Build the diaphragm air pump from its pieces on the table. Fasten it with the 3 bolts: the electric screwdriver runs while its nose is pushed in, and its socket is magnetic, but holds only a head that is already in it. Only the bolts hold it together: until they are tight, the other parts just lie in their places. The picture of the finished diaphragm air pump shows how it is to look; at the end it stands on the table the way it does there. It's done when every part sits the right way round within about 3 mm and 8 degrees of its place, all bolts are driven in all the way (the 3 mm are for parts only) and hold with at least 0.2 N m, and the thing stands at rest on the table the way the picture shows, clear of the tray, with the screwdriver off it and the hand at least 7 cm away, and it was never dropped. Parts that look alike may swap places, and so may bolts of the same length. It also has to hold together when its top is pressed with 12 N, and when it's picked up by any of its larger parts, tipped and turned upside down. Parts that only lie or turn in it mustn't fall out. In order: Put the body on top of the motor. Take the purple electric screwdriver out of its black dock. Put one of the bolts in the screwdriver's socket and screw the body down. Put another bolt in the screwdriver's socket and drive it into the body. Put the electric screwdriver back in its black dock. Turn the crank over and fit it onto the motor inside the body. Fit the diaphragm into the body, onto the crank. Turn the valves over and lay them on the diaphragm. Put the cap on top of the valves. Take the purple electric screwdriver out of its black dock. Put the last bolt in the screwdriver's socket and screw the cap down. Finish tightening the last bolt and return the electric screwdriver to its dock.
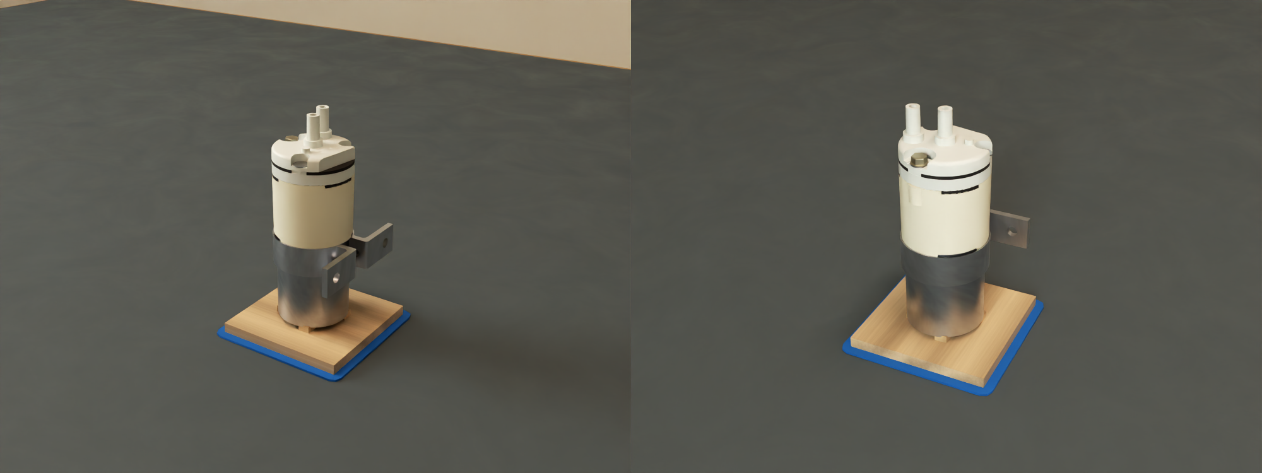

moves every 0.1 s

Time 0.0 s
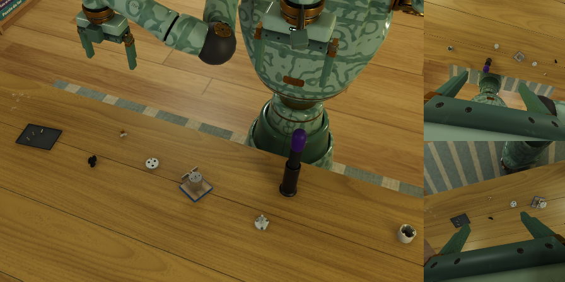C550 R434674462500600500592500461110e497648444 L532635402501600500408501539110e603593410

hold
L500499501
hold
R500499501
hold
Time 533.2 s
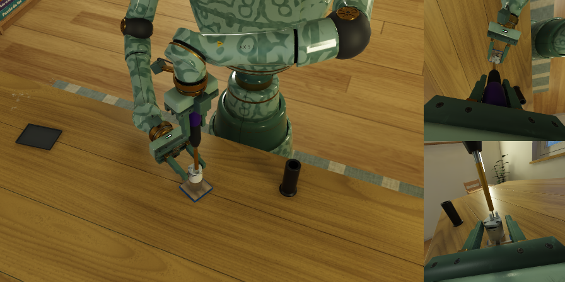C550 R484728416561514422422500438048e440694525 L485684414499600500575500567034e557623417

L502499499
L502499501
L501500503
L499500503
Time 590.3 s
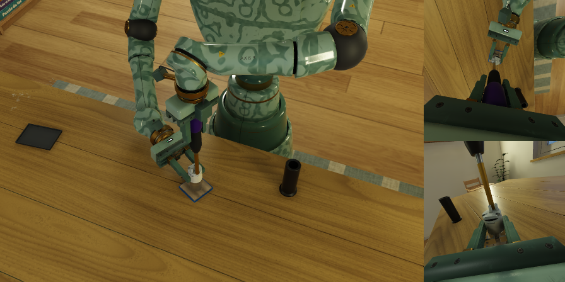C550 R484733416562514423422500438035e443694524 L485689414499600500574501567034e558631418

hold
L499502502
L500499502
L500498501
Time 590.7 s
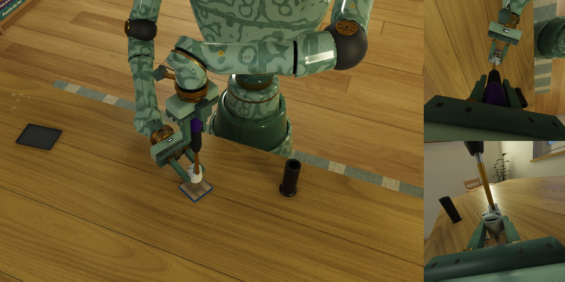C550 R484733416562514423422500438035e443694524 L485689414499600499574501567034e558630418

hold
L499502501
L500505502
L500506502
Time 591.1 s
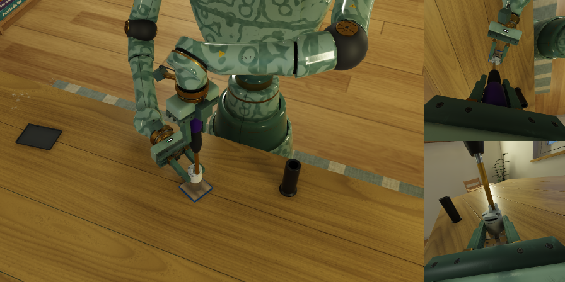C550 R484733416562514423422500438035e442694524 L485689414499600499574501567034e558631418

L500505501
L499502501
L499499501
L499498502
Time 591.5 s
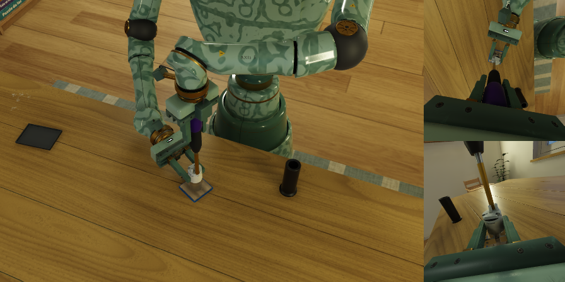C550 R484733416562514423422500438035e443694524 L485689414499600500574501567034e558631418

hold
hold
hold
hold
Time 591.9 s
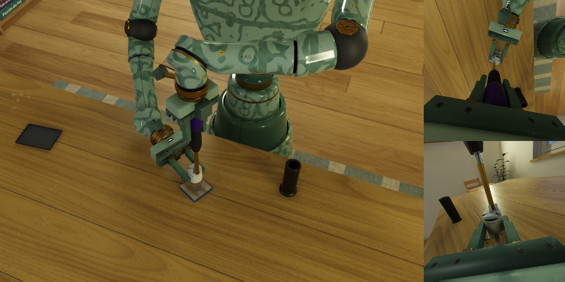C550 R484733416562514423422500438035e443694524 L485689414499600499574501567034e558630418

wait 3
L500502501
L500503501
hold
L499503502
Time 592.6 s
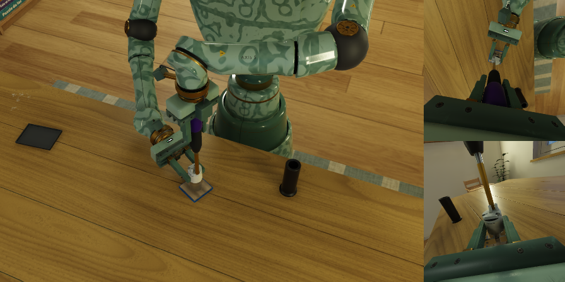C550 R484733416562514423422500438035e442694524 L485689414499600500574501567034e558631418

L499504502
hold
L500504501
hold
